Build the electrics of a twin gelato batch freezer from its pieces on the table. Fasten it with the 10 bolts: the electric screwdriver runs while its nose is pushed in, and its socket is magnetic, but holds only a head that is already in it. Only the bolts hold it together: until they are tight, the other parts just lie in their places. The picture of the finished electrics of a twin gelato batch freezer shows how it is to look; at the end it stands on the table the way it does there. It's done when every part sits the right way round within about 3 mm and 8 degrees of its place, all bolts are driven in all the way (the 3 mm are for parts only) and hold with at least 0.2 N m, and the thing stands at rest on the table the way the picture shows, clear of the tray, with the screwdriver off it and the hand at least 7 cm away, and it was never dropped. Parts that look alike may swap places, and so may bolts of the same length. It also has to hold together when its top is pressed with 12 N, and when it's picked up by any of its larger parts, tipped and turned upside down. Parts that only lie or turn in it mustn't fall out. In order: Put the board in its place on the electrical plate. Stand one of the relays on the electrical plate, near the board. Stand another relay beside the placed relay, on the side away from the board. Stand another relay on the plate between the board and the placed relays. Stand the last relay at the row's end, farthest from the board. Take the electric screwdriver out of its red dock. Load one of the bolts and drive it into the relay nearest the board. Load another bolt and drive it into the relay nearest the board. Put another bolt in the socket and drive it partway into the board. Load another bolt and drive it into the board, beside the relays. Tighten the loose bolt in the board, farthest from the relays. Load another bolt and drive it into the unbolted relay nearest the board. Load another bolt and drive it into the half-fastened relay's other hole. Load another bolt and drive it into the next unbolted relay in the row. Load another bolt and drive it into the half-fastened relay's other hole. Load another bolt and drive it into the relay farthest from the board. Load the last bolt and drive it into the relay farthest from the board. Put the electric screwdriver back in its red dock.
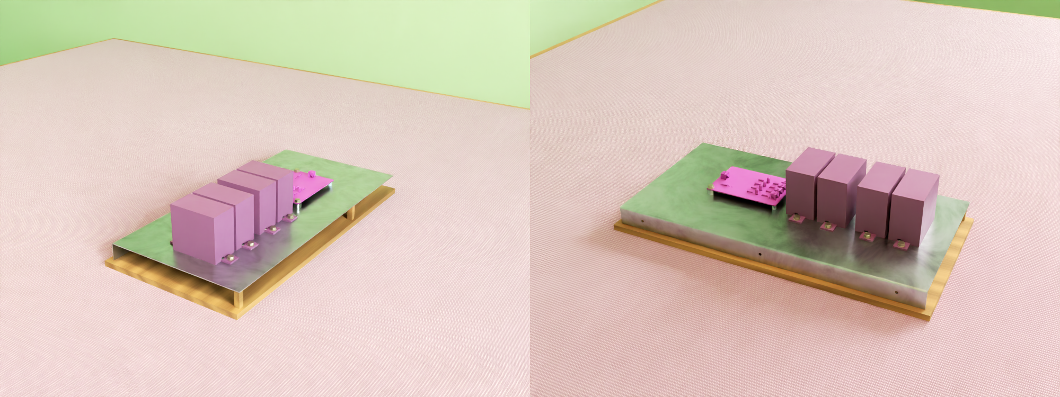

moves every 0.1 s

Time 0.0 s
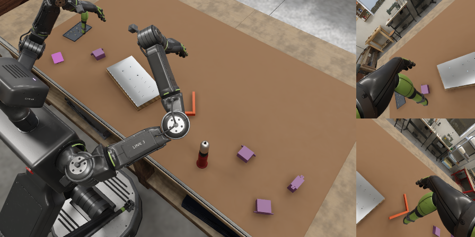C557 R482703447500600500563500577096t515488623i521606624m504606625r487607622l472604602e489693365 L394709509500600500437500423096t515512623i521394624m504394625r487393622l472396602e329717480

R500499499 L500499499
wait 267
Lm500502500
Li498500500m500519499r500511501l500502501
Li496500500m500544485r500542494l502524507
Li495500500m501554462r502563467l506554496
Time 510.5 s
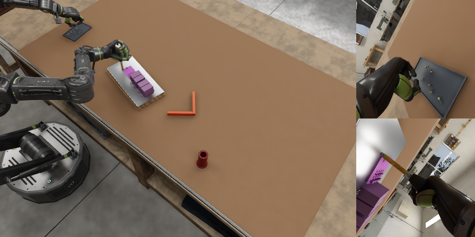C557 R435740490596512475524509597000t536565602i520536570m506535570r491530566l479529563e400703411 L339772588493598520413504450001t518465606i518442608m506456574r490460566l479461559e246711560

R499501499
R498499499
R497496499
R498492499
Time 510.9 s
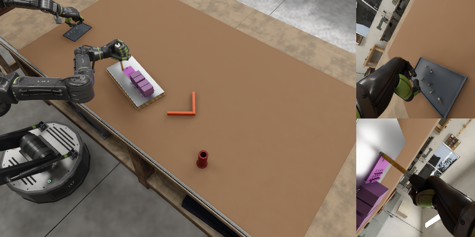C557 R435739490596512475524510597000t536565602i520536570m506535570r491530566l479529563e400703411 L340772588493598520413504450001t518465606i518442608m506456574r490460566l479461559e246711560

R498485499
R499475499
R499472499
R500473499t498504497e499487497
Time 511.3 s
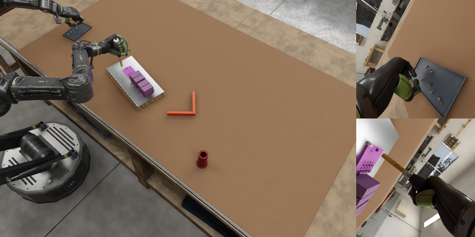C557 R435730490596511475524510597000t536565602i520536570m506535570r491530566l479529563e400700409 L339772587493598520413504450001t518465606i518442608m506456574r490460566l479461559e246711560

R500478499
R500485500
R499492500t498504498
hold
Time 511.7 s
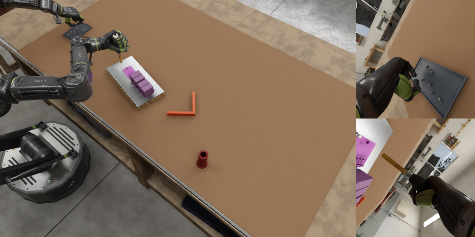C557 R435725490596511475524510596000t536566601i520536570m506535570r491530566l479529563e400697408 L340772588493598520413504450001t518465606i518442608m506456574r490460566l479461559e246711560

hold
Rl501511487
hold
hold
Rt498504499r498510487
hold
Rt498504498
hold
Rm499509488l500511487
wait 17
Rt497504497
hold
hold
hold
hold
hold
Rt498503499m500508488
hold
hold
hold
Rr499510487
hold
hold
hold
hold
Rm499508488
hold
hold
hold
hold
hold
hold
hold
hold
hold
hold
Ri501507484
Rr498510487
hold
hold
hold
hold
hold
hold
hold
hold
hold
hold
hold
hold
hold
hold
Ri502507485
hold
hold
hold
hold
Rm500508487
hold
hold
hold
hold
Ri501507485
hold
hold
hold
hold
Rr499510487
Rm499508488
Rt498504498
hold
hold
hold
hold
hold
hold
hold
hold
hold
hold
hold
hold
hold
L499500499
L499501498
L499502497
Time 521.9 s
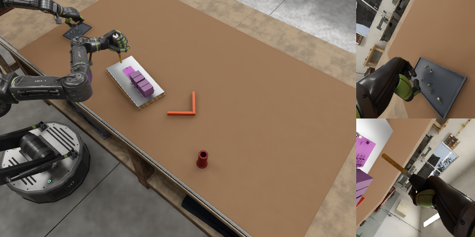C557 R435725490596511475524510596000t536565602i520536570m505535570r491530566l479529563e400697408 L340772587493598520413504450001t518465606i518442608m506456574r490460566l479461559e246712560

L499503497500501500500
Rr498510487 L499504497
L499504496
Rl499510487 L499503496500501500500
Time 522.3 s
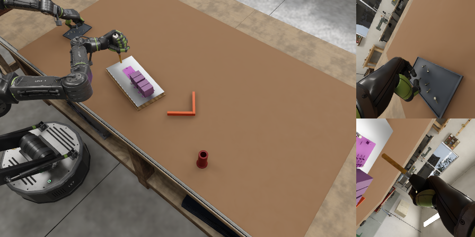C557 R435725490596511475524510596000t536565602i520536570m505535570r491530566l479529563e400697408 L340774586493598520413504451001t518465606i518442608m506456574r490460566l479461559e246713560

L499502497
L499503498
Rm500509488 L499503499
Rl501511487 L499502500
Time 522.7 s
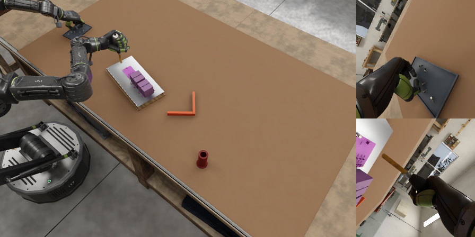C557 R435725490596511475524510596000t536565602i520536570m505535570r491530566l478529563e400697408 L340776585493598520413504452001t518465606i518442608m506456574r490460566l479461559e246714560

L499502500
L499502499
L499502499
L499502499
